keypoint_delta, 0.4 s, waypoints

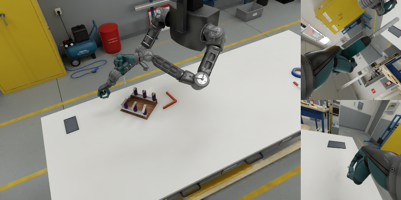R -462 1228 1241, -9 95 -31, -100 -8 6, 0, tips 18 39 105, 19 52 108, 7 44 66, -10 42 59. L -290 832 1101, -71 3 -71, 71 -4 -71, 0, tips 36 -63 103, 20 -36 69, 5 -35 69, -9 -32 63. Base. Camera 1340, -6 71 70, 100 8 0

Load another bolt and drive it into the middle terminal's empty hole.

R512500471503499500503499498t501502499i500497498m500499501r500500500 L501500500499502500499501501t499498499i502492488m500489491r499492491 B500502475
